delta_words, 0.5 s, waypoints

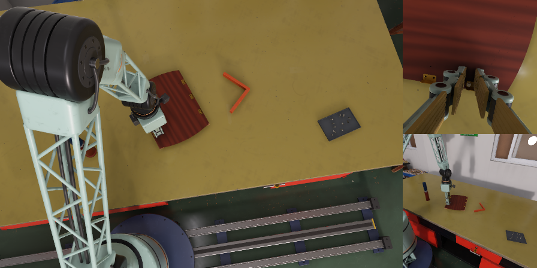R -185 1196 393, 1 100 1, 50 0 -87, 21. Base. Camera 1235, -1 95 30, 100 1 0

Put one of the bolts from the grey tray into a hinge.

R down 3 tipaway 0 close 10 B500500500
